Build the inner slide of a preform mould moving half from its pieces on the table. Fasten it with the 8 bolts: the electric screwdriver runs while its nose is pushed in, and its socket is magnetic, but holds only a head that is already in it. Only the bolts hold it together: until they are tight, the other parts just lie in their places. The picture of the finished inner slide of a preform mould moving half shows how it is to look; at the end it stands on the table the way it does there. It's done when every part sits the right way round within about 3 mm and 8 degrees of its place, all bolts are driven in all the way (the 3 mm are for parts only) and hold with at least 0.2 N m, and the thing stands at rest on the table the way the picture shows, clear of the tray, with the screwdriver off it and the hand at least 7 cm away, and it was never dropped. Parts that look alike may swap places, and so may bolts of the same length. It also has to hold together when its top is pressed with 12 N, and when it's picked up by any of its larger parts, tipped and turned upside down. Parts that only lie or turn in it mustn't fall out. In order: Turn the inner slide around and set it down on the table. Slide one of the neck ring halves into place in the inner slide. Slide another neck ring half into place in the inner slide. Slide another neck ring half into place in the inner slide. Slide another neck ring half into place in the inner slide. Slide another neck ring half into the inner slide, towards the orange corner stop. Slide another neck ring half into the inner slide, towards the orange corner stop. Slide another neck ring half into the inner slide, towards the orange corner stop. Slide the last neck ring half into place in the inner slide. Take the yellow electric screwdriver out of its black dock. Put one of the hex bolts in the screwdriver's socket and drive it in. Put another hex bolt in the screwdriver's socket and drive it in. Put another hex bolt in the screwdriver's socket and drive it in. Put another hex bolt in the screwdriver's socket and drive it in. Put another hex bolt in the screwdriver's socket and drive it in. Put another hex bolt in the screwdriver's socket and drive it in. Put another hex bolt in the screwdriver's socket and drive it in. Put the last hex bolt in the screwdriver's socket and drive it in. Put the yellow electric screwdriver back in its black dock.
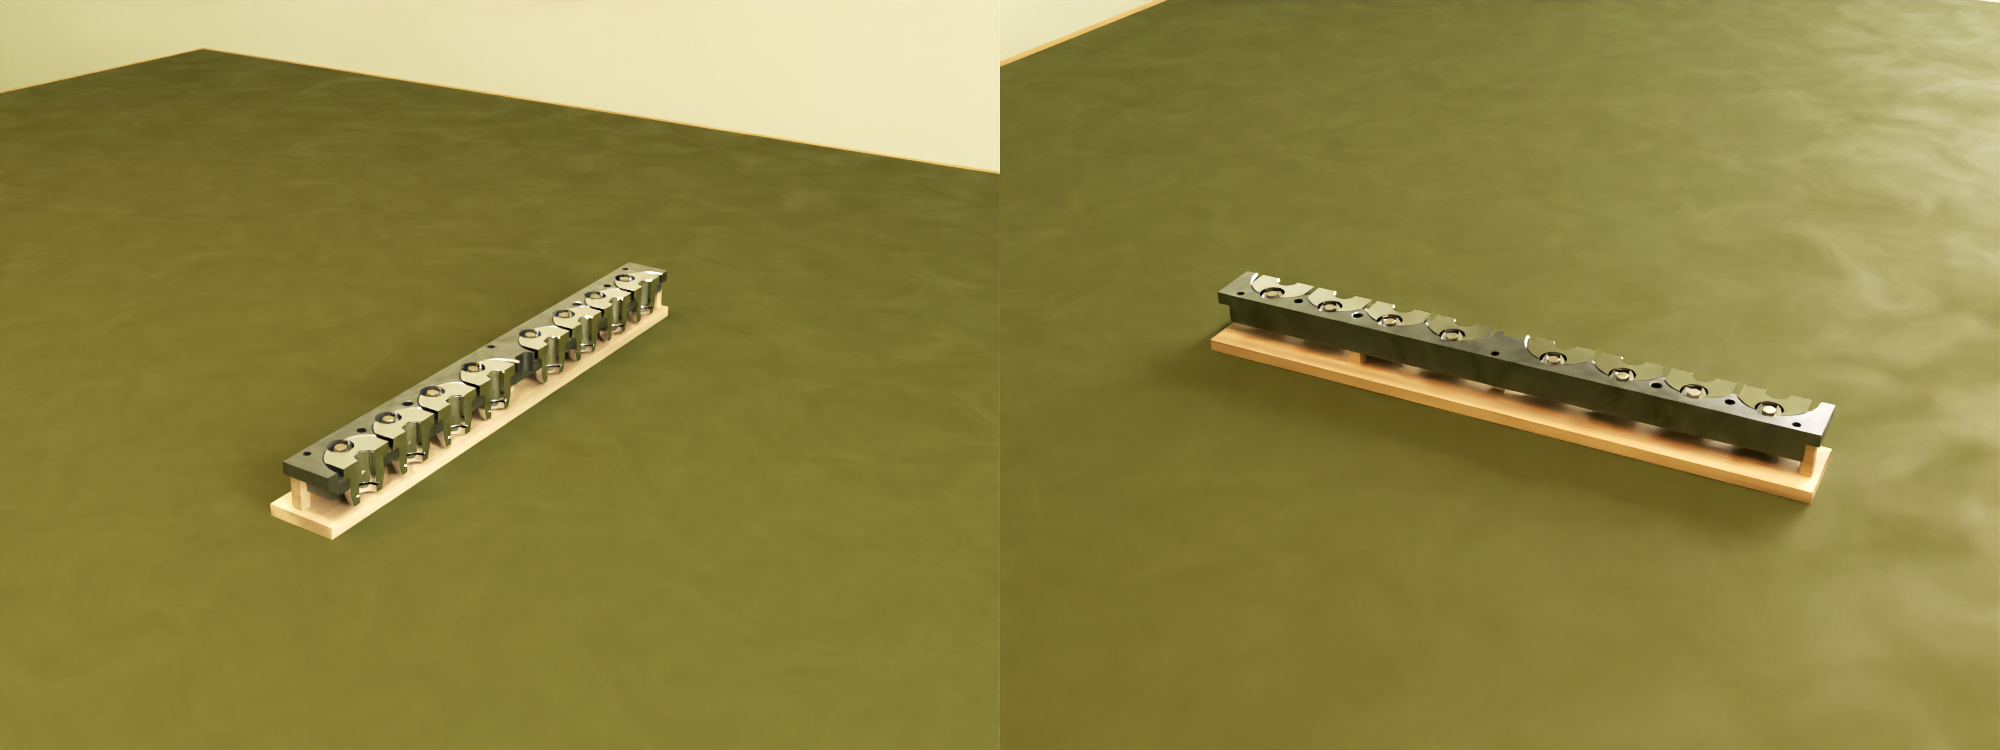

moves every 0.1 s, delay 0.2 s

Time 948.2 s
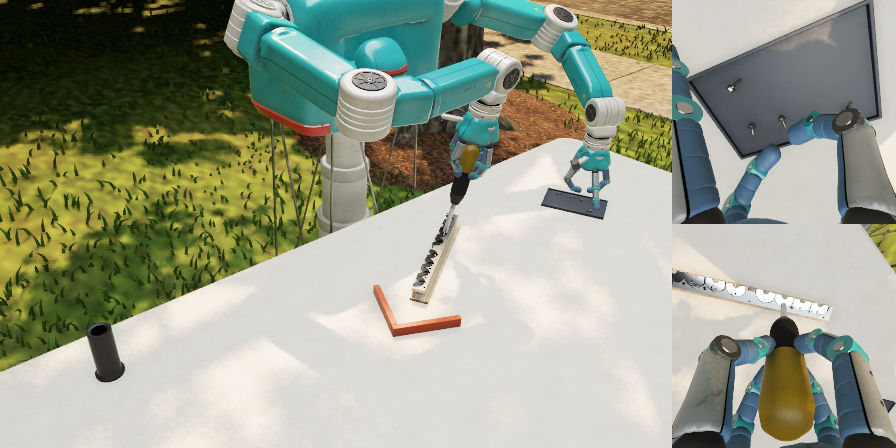C532 R568635520487599508581506558026t500481623i520500623m500521623r481500623e513585479 L658677573500600500400500507013t500513611i595500610m500487611r404500609e641591635

Rt499524486m493465476
Rt499524486m493465476
Rt499524486m493465476
R499498500t499524486i471500482m493465476
Rt499524486m493465476
R500498500t499524486m493465476
R501498500t499524486m493465476
R501497500t498524486m493465476
R501497500t498524486m493465476
R501497500t498524486m493465476
R501498500t498524486m493465476r533500477
Rt498524486m493465476
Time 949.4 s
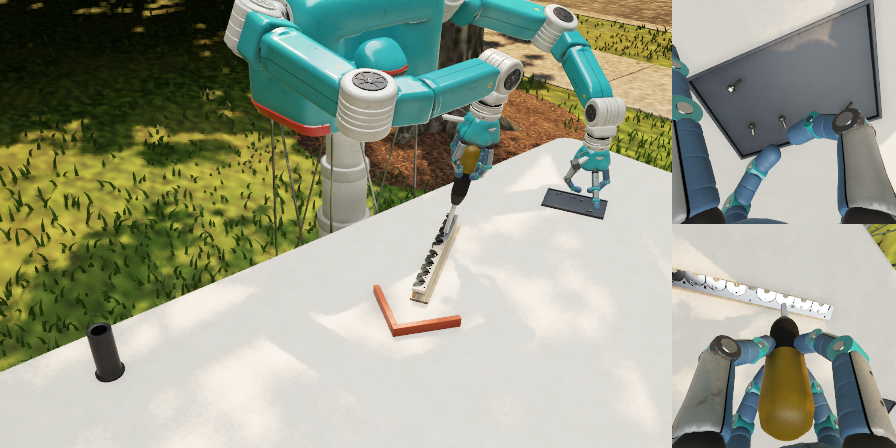C532 R568635519487599508581506558026t500481623i520500623m500521623r481500623e513585479 L658677573500600500400500507013t500513611i595500610m500487611r404500609e641591635

R499498501t498524486m493465476
R497497502499500498500t498524486m493465476
R495497502498500497500t498524486m493465476
R493497503497500496500t498524486m493465476
R491497505497500494500t498524486m493465476
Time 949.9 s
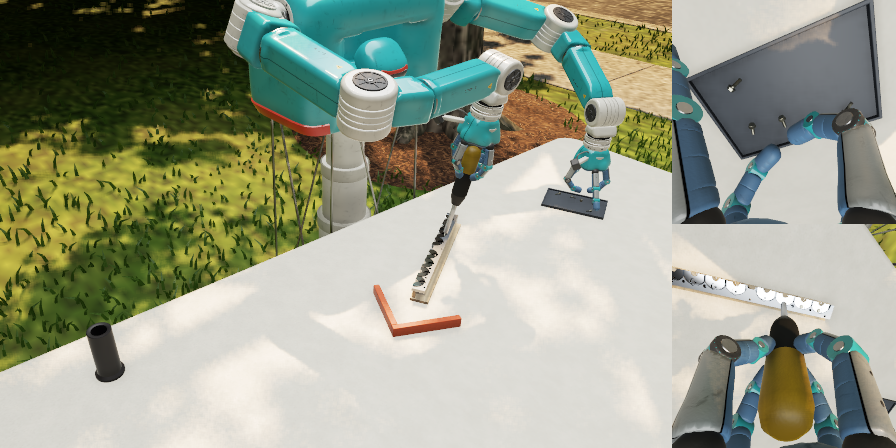C532 R568635520489599507581505558026t500481623i520500623m500521623r481500623e512585478 L658677573500600500400500507013t500513611i595500610m500487611r404500609e641591635

R490497505497500493500t498524486m493465476
R490497505497500494500t498524486m493465476
R492497505497500495500t498524486m493465476
R494498504t498524486m493465476
R497498502499500498500t498524486m493465476r534500477
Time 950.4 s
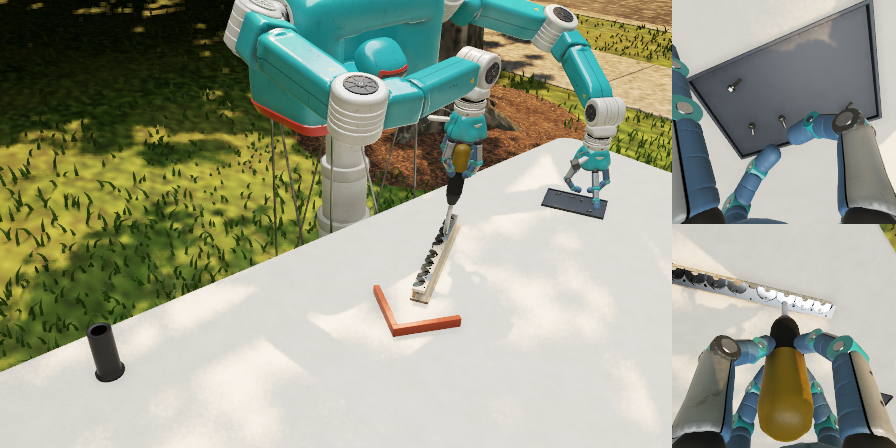C532 R563635522499600501581500558026t500481623i520500622m500521623r481500623e508585475 L658677573500600500400500507013t500513611i595500610m500487611r404500609e641591635

R499498501t498524486m493465476
Rt498524486m493465476
R499498501t498524486m493465476r534500476
Rt498524486m493465476
R499498500t498524485m493465475
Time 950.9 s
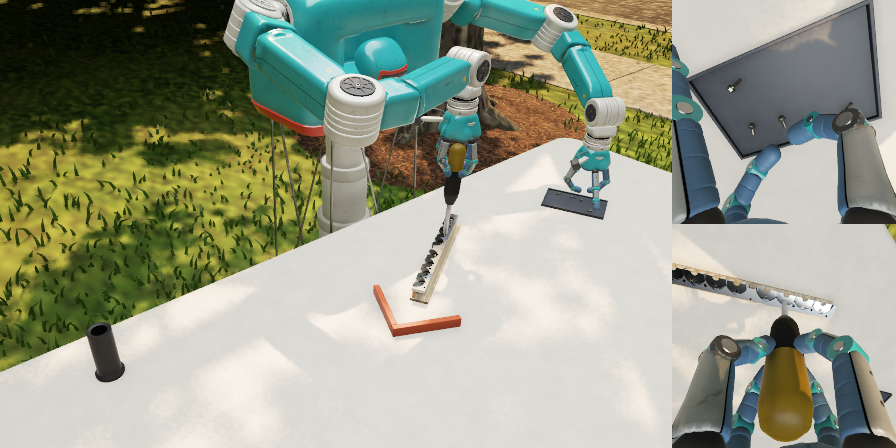C532 R562635522501600500581499558026t500481623i520500622m500521623r481500623e508586475 L658677573500600500400500507013t500513611i595500610m500487611r404500609e641591635

Rt498524486m493465476
Rt498524486m493465476
Rt498524486m493465476
Rt498524486m493465476
Rt498524486m493465476
Rt498524486m493465476e498519505
Rt498524486m493465476
Rt498524486m493465476r534500477
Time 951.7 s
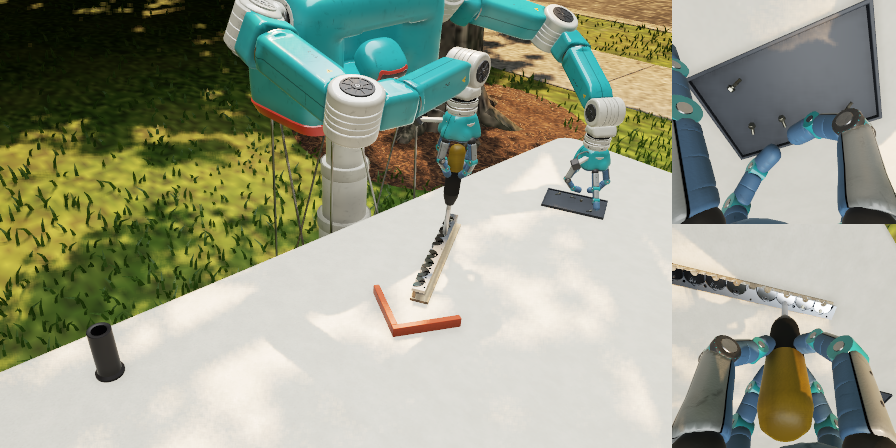C532 R562635522501600500581499558026t500481623i520500622m500521623r481500623e507589475 L658677573500600500400500507013t500513611i595500610m500487611r404500609e641591635

Rt498524486m493465476
Rt498524486m493465476
Rt498524486m493465476r534500476
Rt498524486m493465476
Rt498524486m493465476
Rt498524486m493465476
Rt498524486m493465476
Rt498524486m493465476
Rt498524486m493465476
R500498501t498524486m493465476
R500500501t498524486m493465476
R499502501t498524486m493465476
R499503501t498524486m493465476r534500477
Rt498524486m493465476
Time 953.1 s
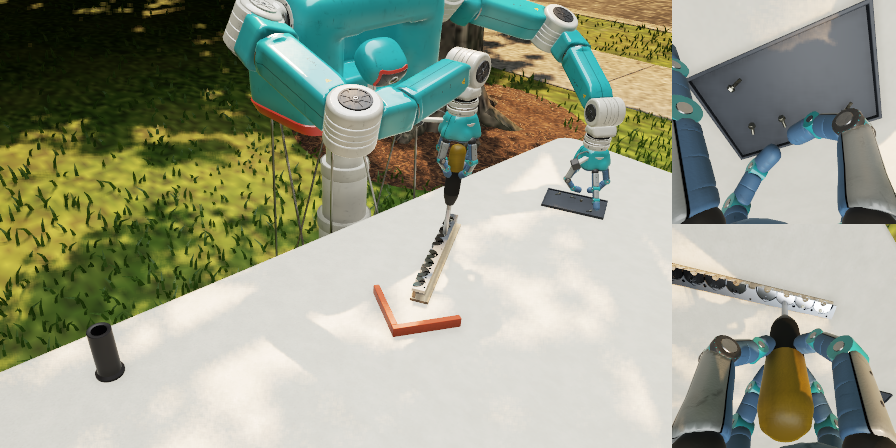C532 R563636522501600500581499558026t500481623i520500622m500521623r481500623e507591476 L658677573500600500400500507013t500513611i595500610m500487611r404500609e641591635

R499502501t498524486m493465476
Rt498524486m493465476
R499502501t498524486m493465476
R498503501t498524486m493465476
Rt498524486m493465476
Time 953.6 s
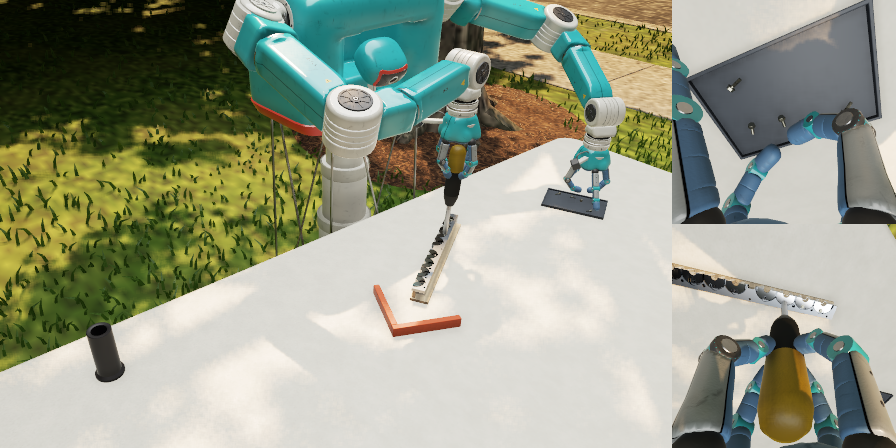C532 R563636522501600500581499558026t500481623i520500622m500521623r481500623e507591476 L658677573500600500400500507013t500513611i595500610m500487611r404500609e641591635

Rt498524486m493465476
R499502501t498524486m493465476
Rt498524486i472500483m493465476
Rt498524486m493465476
R498503501t498524486m493465476
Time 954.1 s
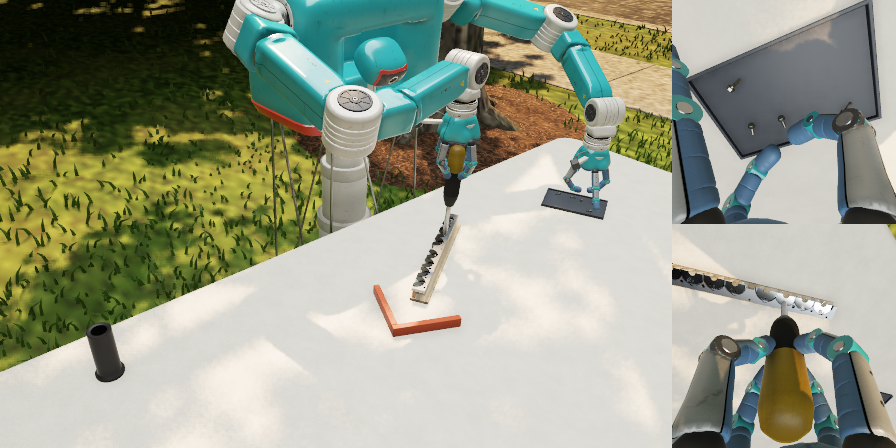C532 R563636523502600500581499558026t500481623i520500622m500521623r481500623e507591476 L658677573500600500400500507013t500513611i595500610m500487611r404500609e641591635

Rt498524486m493465476
Rt498524486m493465476
Rt498524486m493465476
Rt498524486m493465476
Rt498524486m493465476
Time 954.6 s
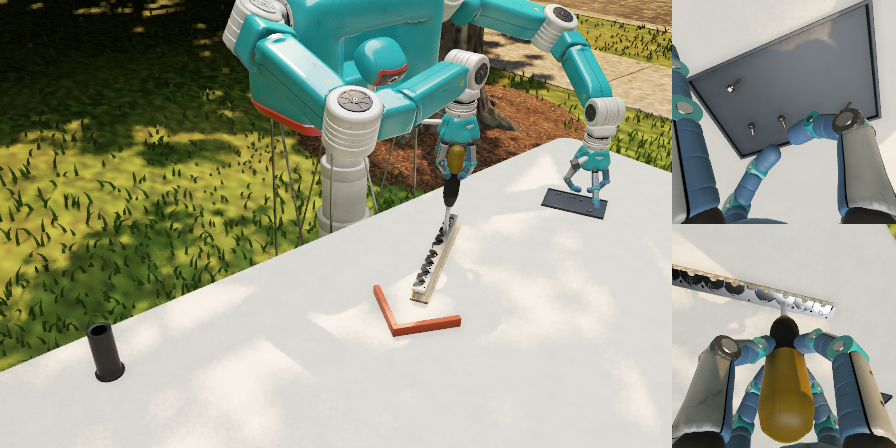C532 R562637523502600500581499558026t500481623i520500622m500521623r481500623e507591476 L658677573500600500400500507013t500513611i595500610m500487611r404500609e641591635

R499503501t498524486m493465476
Rt498524486m493465476
Rt498524486m493465476
Rt498524486m493465476
Rt498524486m493465476
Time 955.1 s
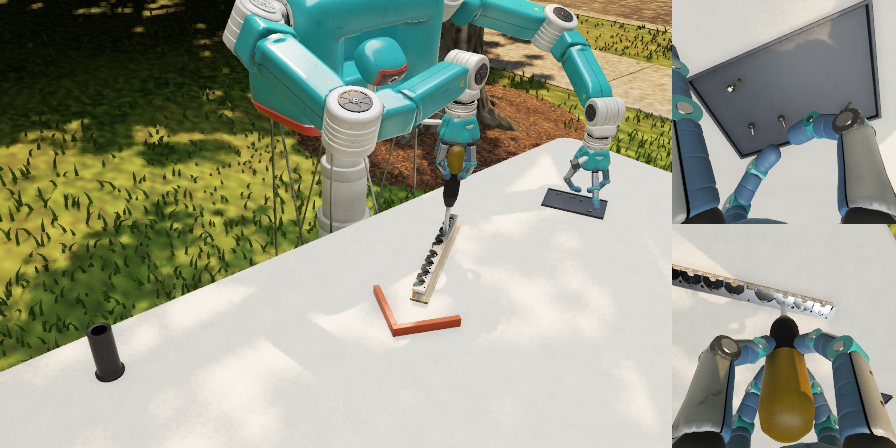C532 R562637523502600500581499558026t500481623i520500622m500521623r481500623e507592476 L658677573500600500400500507013t500513611i595500610m500487611r404500609e641591635

Rt498524486m493465476
R499503501t498524486m493465476
Rt498524486m493465476
Rt498524486m493465476
Rt498524486m493465476
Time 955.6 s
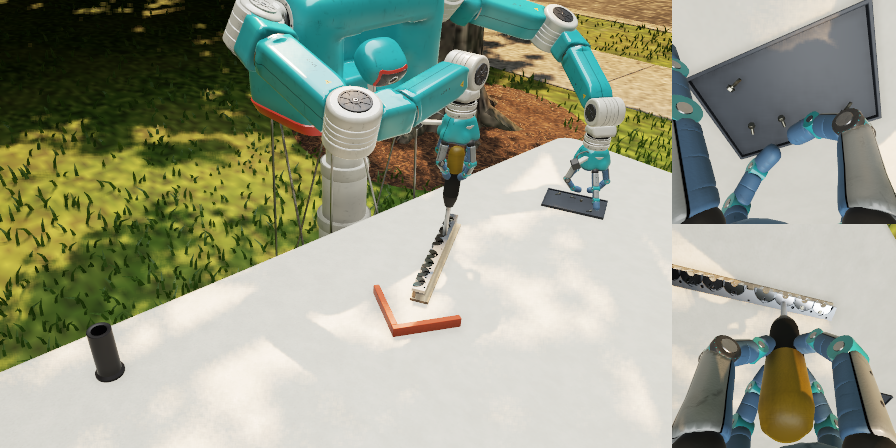C532 R562637523502600500581499558026t500481623i520500622m500521623r481500623e507592476 L658677573500600500400500507013t500513611i595500610m500487611r404500609e641591635

Rt498524486m493465476
R499503500t498524486m493465476
Rt498524486m493465476
Rt498524486m493465476
Rt498524486m493465476
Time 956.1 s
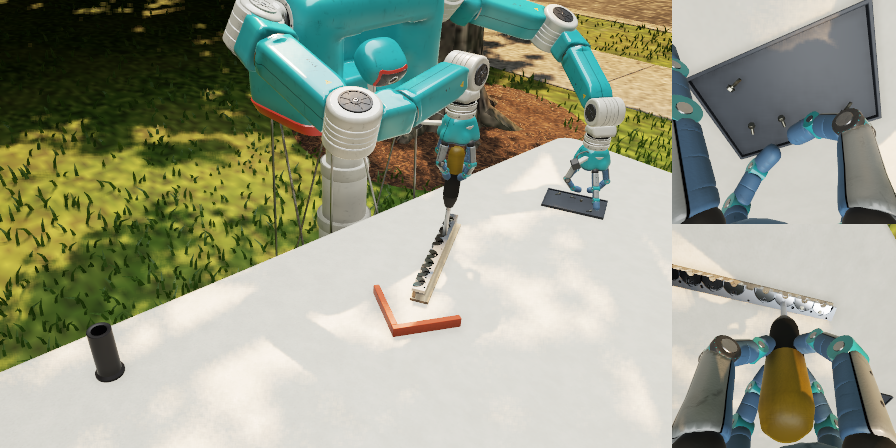C532 R562637523502600500581499558026t500481623i520500622m500521623r481500623e507592476 L658677573500600500400500507013t500513611i595500610m500487611r404500609e641591635

Rt498524486m493465476
Rt498524486m493465476
R498503501t498524486m493465476
Rt498524486m493465476
Rt498524486m493465476
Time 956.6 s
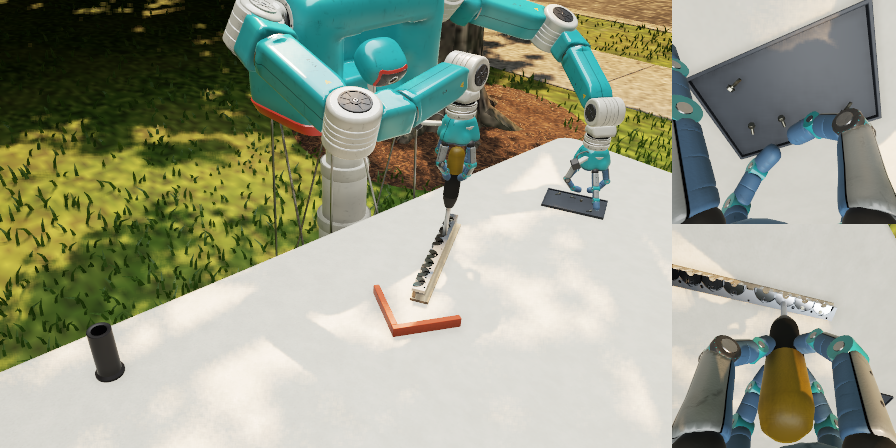C532 R562637523502600500581499558026t500481623i520500622m500521623r481500623e507592476 L658677573500600500400500507013t500513611i595500610m500487611r404500609e641591635

Rt498524486m493465476r533500478
Rt498524486m493465476r533500477
Rt498524486m493465476r534500477
Rt498524486m493465476
Rt498524486m493465476
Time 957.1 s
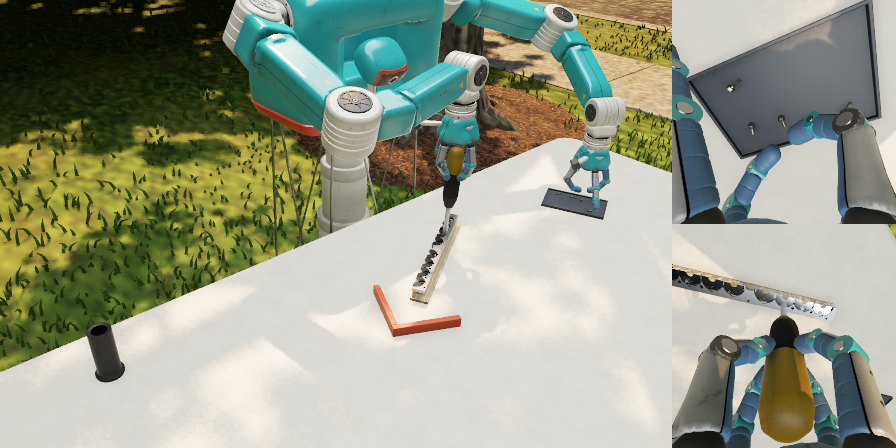C532 R562638523502600500581499558026t500481623i521500622m500521623r481500623e507592476 L658677573500600500400500507013t500513611i595500610m500487611r404500609e641591635

Rt498524486m493465476r533500477
Rt498524486m493465476
Rt498524486m493465476e498512503
Rt498524486m493465476
R499501501t498524486m493465476
R499499501t498524486m493465476r533500478
R499498501t498524486m493465476
R499497501t498524486m493465476
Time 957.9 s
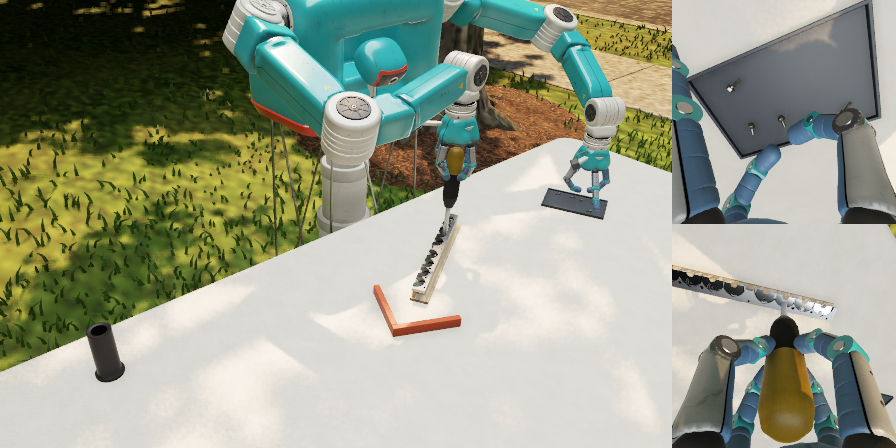C532 R562637523502600500581499558026t500481623i521500622m500521623r481500623e507594477 L658677573500600500400500507013t500513611i595500610m500487611r404500609e641591635

R499496501t498524486m493465476r533500477
R500496500500499500500t498524486m493465476
R500495500500498500500t498524486m493465476
R500494501500498500500t498524486m493465476r534500477
R499493501500497500500t498524486m493465476
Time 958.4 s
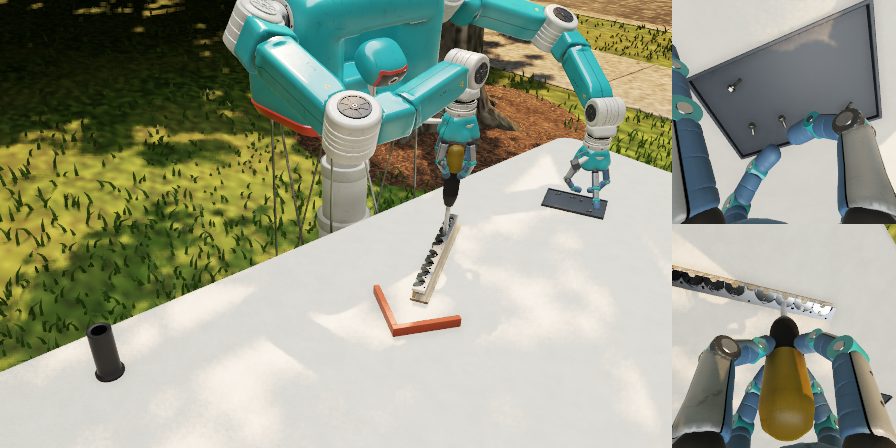C532 R562636523501600500581499559026t500481623i521500623m500521623r481500623e507594477 L658677573500600500400500507013t500513611i595500610m500487611r404500609e641591635

R499493501500497500500t498524486m493465476
R499491500500498500500t498524486m493465476
R499487500500498500500t498524486m493465476r533500477e502488497
R499484501500500500500t498524486m493465476e502483496
R500483501500503499500t498524486m493465476e502482496
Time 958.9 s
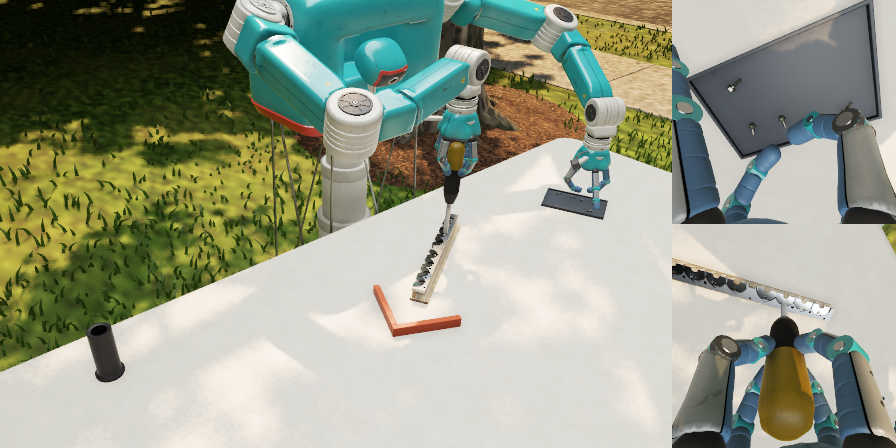C532 R562634523501600500578499563026t500481623i521500623m500521623r481500623e507591476 L658677573500600500400500507013t500513611i595500610m500487611r404500609e641591635

R499486501t498524486m493465476
R498490501500501500500t498524486m493465476
Rt498524486m493465476
R500496501t498524486m493465476
Rt498524486m493465476
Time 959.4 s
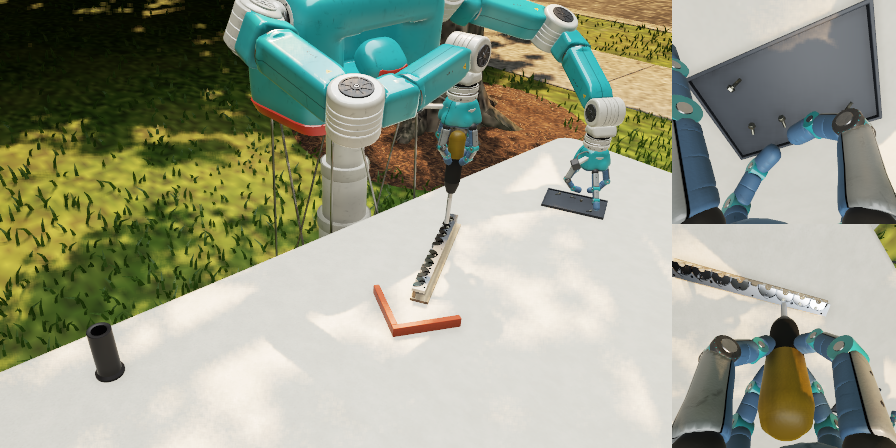C532 R562628523501600500579499561026t500481623i521500623m500521623r481500623e508585475 L658677573500600500400500507013t500513611i595500610m500487611r404500609e641591635

Rt498524486m493465476
Rt498524486m493465476
Rt498524486m493465476
Rt498524486m493465476
Rt498524486m493465476
Rt498524486m493465476
Rt498524486m493465476
Rt498524486m493465476
Rt498524486m493465476
Rt498524486m493465476
Rt498524486m493465476
Rt498524486m493465476
Rt498524486m493465476
Rt498524486m493465476
Rt498524486m493465476
Rt498524486m493465476
Rt498524486m493465476
Rt498524486m493465476
Rt498524486m493465476
Rt498524486m493465476
Rt498524486m493465476
Rt498524486m493465476
Rt498524486m493465476
Rt498524486m493465476
Rt498524486m493465476
Rt498524486m493465476
Rt498524486m493465476
Rt498524486m493465476
Rt498524486m493465476
Rt498524486m493465476
Rt498524486m493465476
Rt498524486m493465476
Rt498524486m493465476
Rt498524486m493465476
Rt498524486m493465476
Rt498524486m493465476
Rt498524486m493465476
Rt498524486m493465476
Rt498524486m493465476
Rt498524486m493465476
Rt498524486m493465476
Rt498524486m493465476
Rt498524486m493465476
Rt498524486m493465476
Rt498524486m493465476
Rt498524486m493465476
Rt498524486m493465476
Rt498524486m493465476
Rt498524486m493465476
Rt498524486m493465476
Rt498524486m493465476
Rt498524486m493465476
Rt498524486m493465476
Rt498524486m493465476
Rt498524486m493465476
Rt498524486m493465476
Rt498524486m493465476
Rt498524486m493465476
Rt498524486m493465476
Rt498524486m493465476
Rt498524486m493465476
Rt498524486m493465476 Li501500499m500501500
Rt498524486m493465476 L499500500500502500500t500498499m500503498r501500501
Rt498524486m493465476 L500502500500505500500t500496498i499500501m500506497r504500503
Rt498524486m493465476 L500504501500506500500t500500501i503500498m500500501r500500499
Rt498524486m493465476 L499504501500506500500t500500501i502500498m500499501r499500499
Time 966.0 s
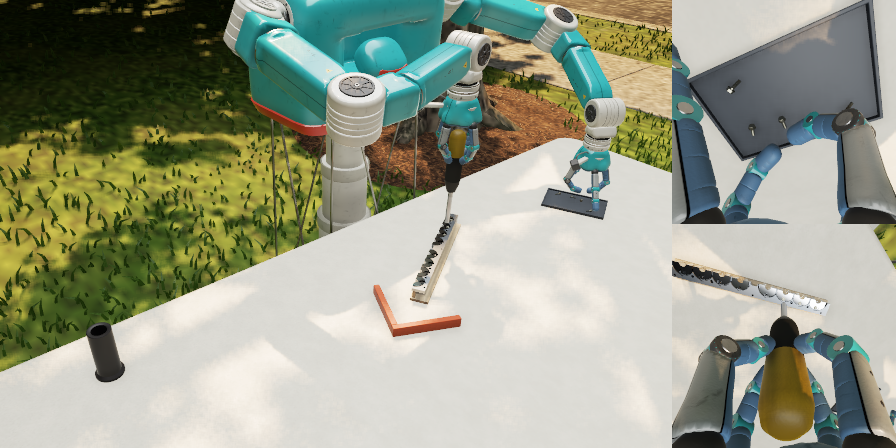C532 R562628523501600500579499561026t500481623i521500623m500521623r481500623e508585475 L658678573500600500401500510009t500511610i594500611m500489610r405500609e641591635

Rt498524486m493465476 L499504501500506500500m500498502
Rt498524486m493465476 L500503500500506500500i502500498
Rt498524486m493465476 L500503500500504500500i503500497
Rt498524486m493465476 L499503500499503500500
Rt498524486m493465476 L499503501
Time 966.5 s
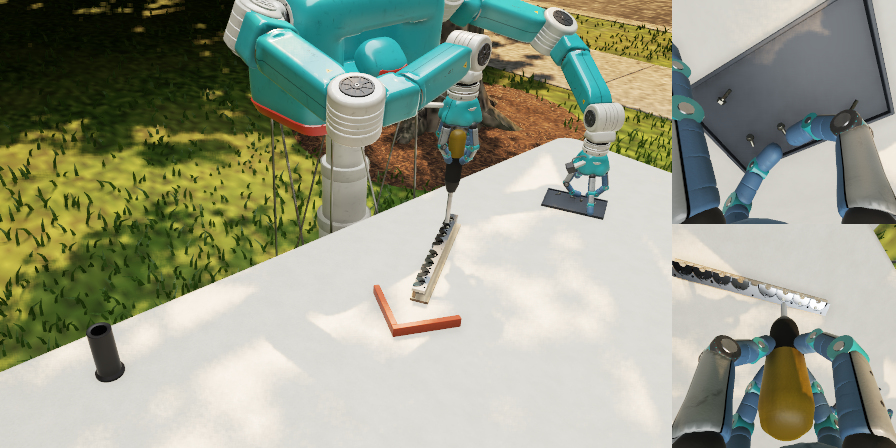C532 R562628523501600500579499561026t500481623i521500623m500521623r481500623e508585475 L658681573500600500402500520010t500511611i594500611m500488611r404500608e641593634

Rt498524486m493465476 L500503501500500499500
Rt498524486m493465476 L500502501
Rt498524486m493465476 L500501501
Rt498524486m493465476 L500500501
Rt498524486m493465476 L500500501
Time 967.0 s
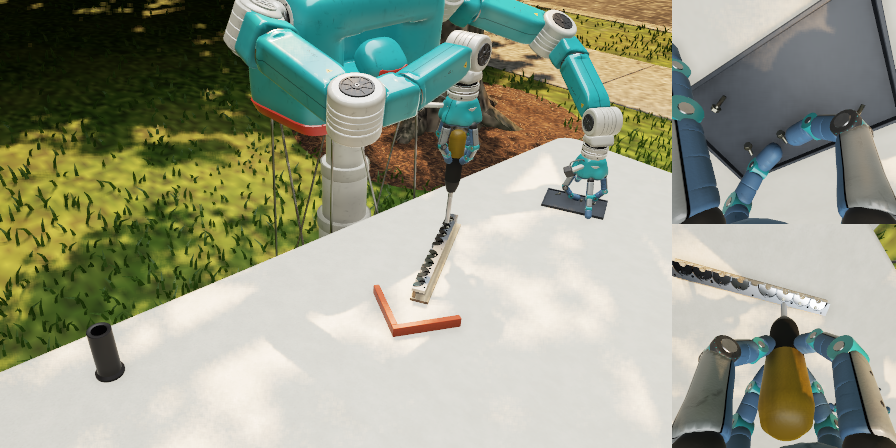C532 R562628523501600500579499561026t500481623i521500623m500521623r481500623e508585475 L658683573500600500402500521010t500511611i594500610m500488611r404500608e640594634

Rt498524486m493465476 L499501500
Rt498524486m493465476 L500499501
Rt498524486m493465476 L499498501t500501501
Rt498524486m493465476 Lm500499501
Rt498524486m493465476
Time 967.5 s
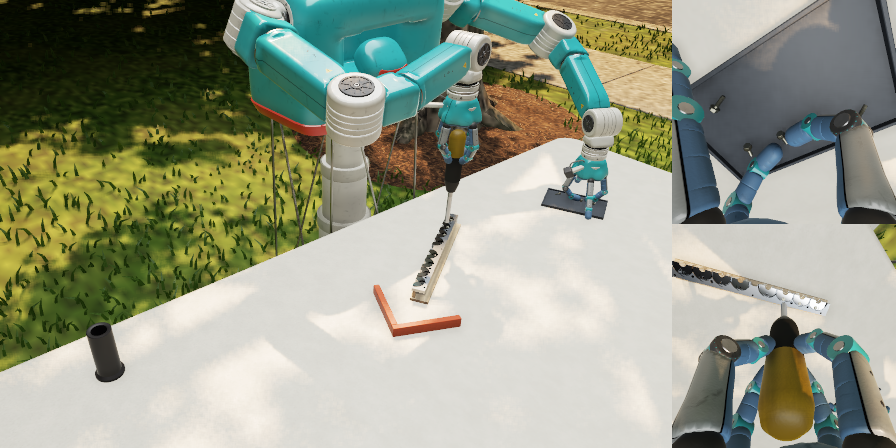C532 R562628523501600500579499561026t500481623i521500623m500521623r481500623e508585475 L658683573500600500402500521009t500511611i594500610m500489611r404500608e640594634

Rt498524486m493465476
Rt498524486m493465476 Lt500501501
Rt498524486m493465476
Rt498524486m493465476 Lt500499501i502500498m500501501
Rt498524486m493465476 L500499500t500495500m500505500
Rt498524486m493465476
Rt498524486m493465476 Lt500495500m500505500
Rt498524486i471501482m493465476 Lt500495500m500505500
Rt498524486i471501482m493465476 Lt500499500m500501500
